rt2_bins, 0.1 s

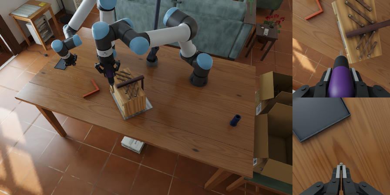R 297 -579 70, -36 -8 -93, -85 43 29, 2. L 563 -68 390, 0 0 -100, -50 87 0, 35. Camera 1204 375 1169, -57 -20 -80, -34 94 0

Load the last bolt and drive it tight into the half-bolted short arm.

0 136 141 129 124 137 118 254 130 121 118 128 128 128 178
